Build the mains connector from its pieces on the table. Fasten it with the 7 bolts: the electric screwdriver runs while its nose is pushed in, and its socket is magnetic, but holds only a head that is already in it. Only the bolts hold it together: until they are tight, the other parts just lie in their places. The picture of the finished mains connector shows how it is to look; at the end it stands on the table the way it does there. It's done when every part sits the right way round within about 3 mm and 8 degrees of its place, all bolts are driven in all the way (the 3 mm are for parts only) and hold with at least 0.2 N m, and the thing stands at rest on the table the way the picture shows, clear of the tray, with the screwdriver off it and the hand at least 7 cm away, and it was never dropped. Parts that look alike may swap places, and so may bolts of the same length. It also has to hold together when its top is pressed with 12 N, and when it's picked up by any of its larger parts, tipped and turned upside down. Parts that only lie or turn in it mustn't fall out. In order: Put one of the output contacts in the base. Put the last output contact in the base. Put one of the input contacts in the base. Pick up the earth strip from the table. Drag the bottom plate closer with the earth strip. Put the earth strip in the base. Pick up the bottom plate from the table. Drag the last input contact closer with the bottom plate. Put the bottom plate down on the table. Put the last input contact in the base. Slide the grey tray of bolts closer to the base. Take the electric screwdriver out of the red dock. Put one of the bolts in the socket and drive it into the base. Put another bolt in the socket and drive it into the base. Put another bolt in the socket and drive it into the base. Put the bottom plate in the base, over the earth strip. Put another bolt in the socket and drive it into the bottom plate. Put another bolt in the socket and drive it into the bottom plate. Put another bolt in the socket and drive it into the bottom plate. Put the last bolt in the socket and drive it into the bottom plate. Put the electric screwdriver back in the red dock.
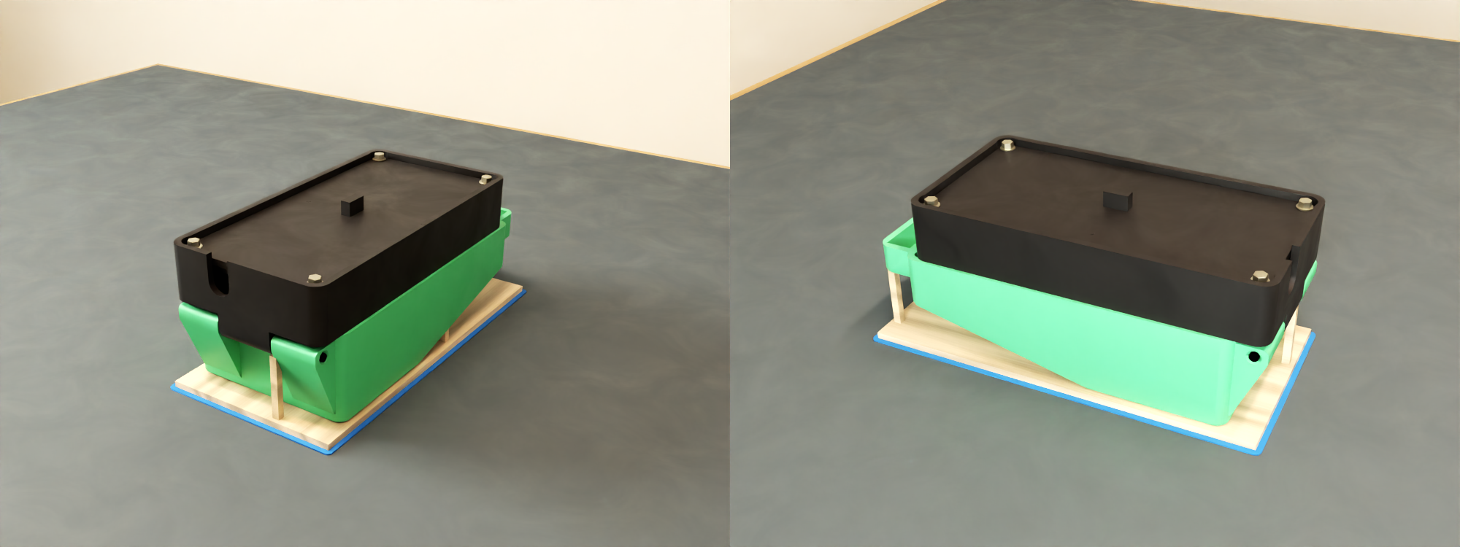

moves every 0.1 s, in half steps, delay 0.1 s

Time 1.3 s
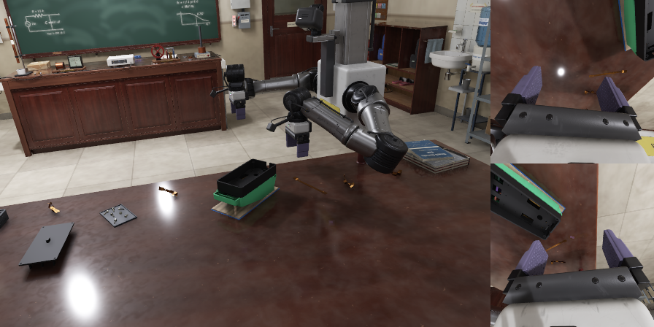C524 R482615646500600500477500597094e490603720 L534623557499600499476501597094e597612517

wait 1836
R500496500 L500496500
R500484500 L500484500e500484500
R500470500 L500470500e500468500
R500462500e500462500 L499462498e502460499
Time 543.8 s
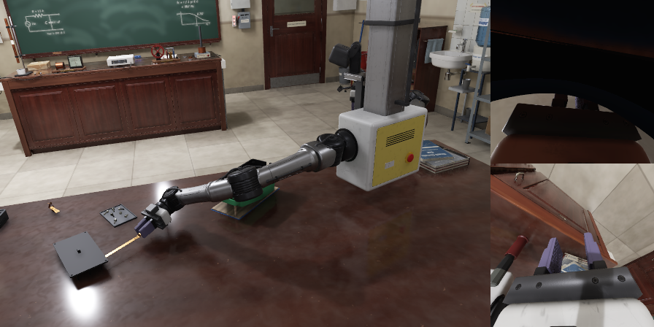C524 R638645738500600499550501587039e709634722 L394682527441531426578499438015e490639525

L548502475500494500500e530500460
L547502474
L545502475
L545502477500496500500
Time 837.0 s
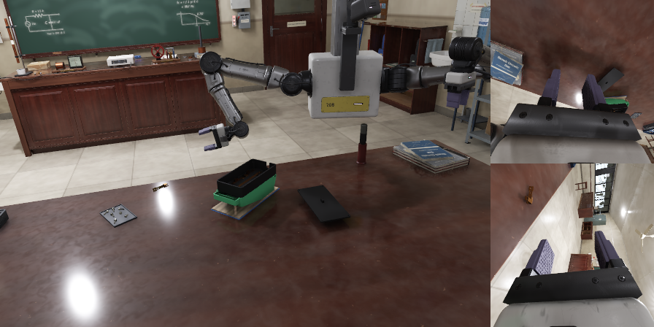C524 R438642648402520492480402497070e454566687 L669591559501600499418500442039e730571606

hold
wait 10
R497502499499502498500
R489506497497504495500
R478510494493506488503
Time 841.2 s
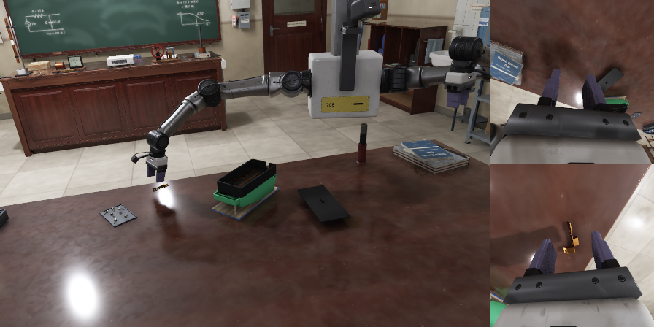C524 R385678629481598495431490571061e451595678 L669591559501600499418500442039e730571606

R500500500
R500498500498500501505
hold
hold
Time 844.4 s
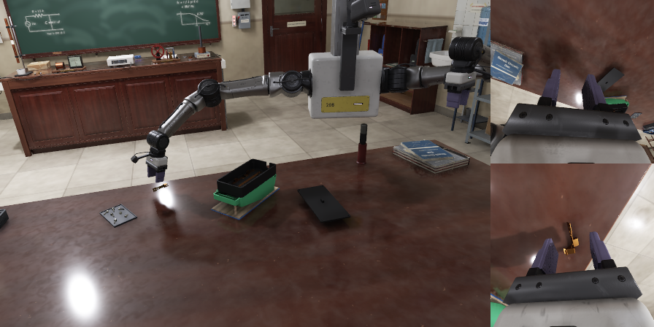C524 R385678629480598494431490572050e451595678 L669591559501600499418500442039e730571606

R488520482500500500479
R487528480
R487532485500502500490
R489534488
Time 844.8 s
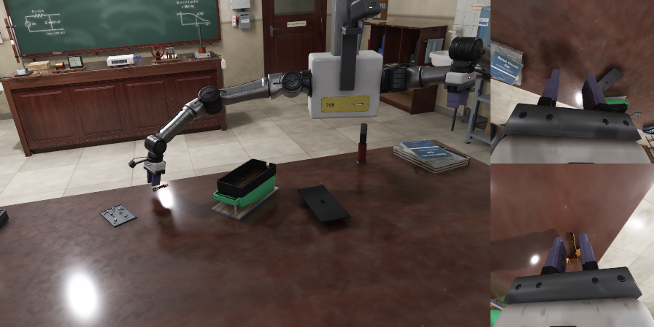C524 R382683626481598494431491572021e451603673 L669591558501600499418500442039e730571606

R490534494
R492526498
R495516498
R497508499
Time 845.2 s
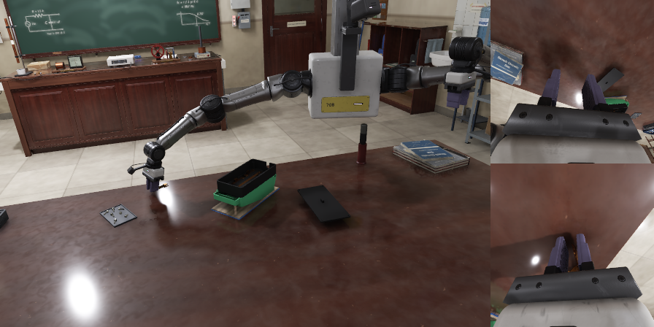C524 R380689624481598494431491572018e453611667 L669591558501600499418500442039e730571606

hold
hold
R498500501500500500482
hold
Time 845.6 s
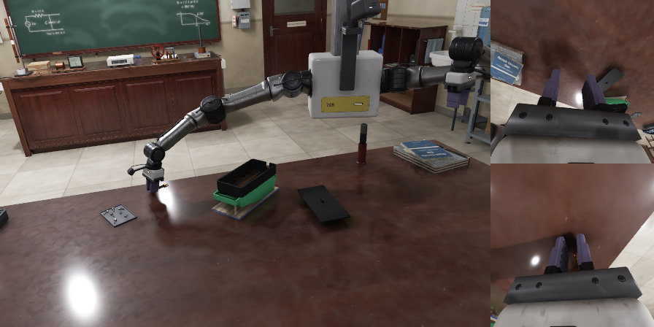C524 R380690624480598494431491572018e454612666 L669591559501600499418500442039e730571606

hold
hold
hold
hold
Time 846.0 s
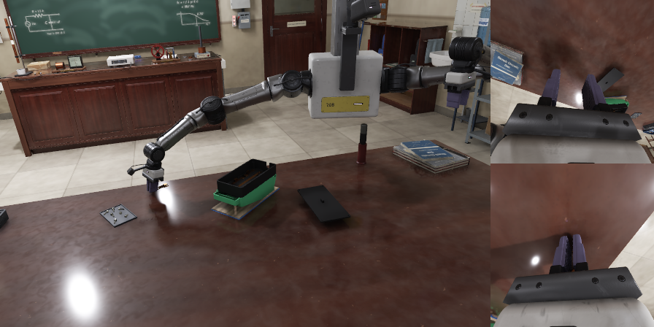C524 R380690624481598494431491572003e454612666 L669591559501600499418500442039e730571606

hold
hold
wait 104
R500496500
R502486499 L498502501
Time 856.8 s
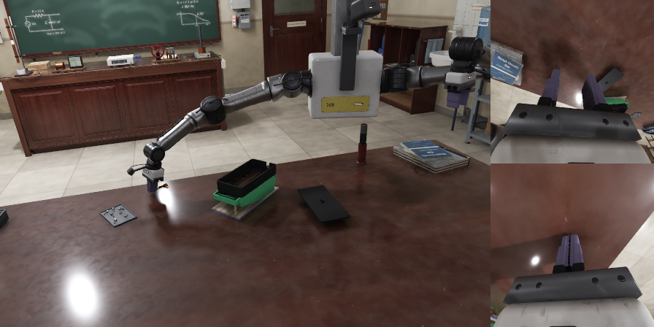C524 R380690624481598494431491572001e454612666 L669591559501600499418500442039e730571606

R504474500 L495504503499502503500
R509458500503496501500 L490508503497506504500
R520450498504490500500 L489512504497506504504
R538452495509482500500 L487512505498506505500
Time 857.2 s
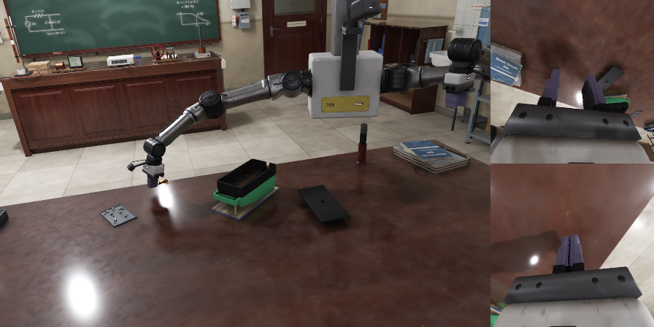C524 R382682624480598495429489570001e452604672 L667592559499600497417498445039e730572606

R555464492512474500500 L487510505498508505500
R568472490514468501500 L487510505497508504500
R574476489514466501500 L485512506497506504500
R575476486514464501500 L484512504497506506500
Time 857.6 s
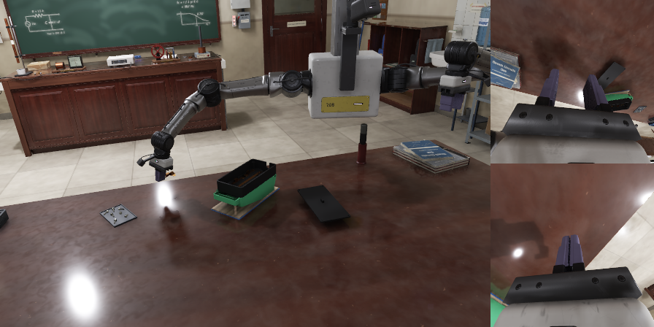C524 R396675622479598500416482551001e450592679 L664595560496600496414494449043e730573606

R575476486513464502500 L486512503497508506500
R576476485510464501500 L487512505498508505500
R576478485508462502500 L487512505498506505503
R575478486506462503500 L485512506497506504500
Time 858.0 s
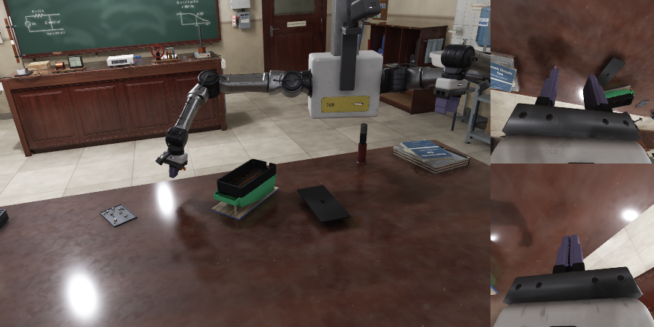C524 R412670619477597502406477526001e451584684 L661597561491599495412490454043e731575606

R575476486505462502500 L485512506497508504500
R574476484503462501500e504480519 L484512504497508506496
R574476481500462500500 L486512503497506506500
R577476482498462501500 L487512505498506505500
